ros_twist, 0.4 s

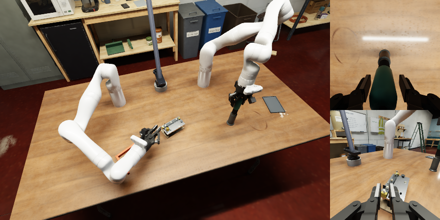R 453 -133 121, -68 72 -14, 72 69 3, 15. L 461 342 193, 0 1 -100, 0 -100 -1, 52. Camera 1001 -186 923, -64 13 -76, 26 96 -5

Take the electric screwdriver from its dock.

right_twist: {linear: {x: 0.000, y: 0.000, z: 0.000}, angular: {x: 0.00, y: 0.00, z: 0.00}}
right_gripper: {position: 0.015}
left_twist: {linear: {x: -0.002, y: 0.003, z: -0.015}, angular: {x: 0.00, y: 0.00, z: 0.00}}
left_gripper: {position: 0.052}
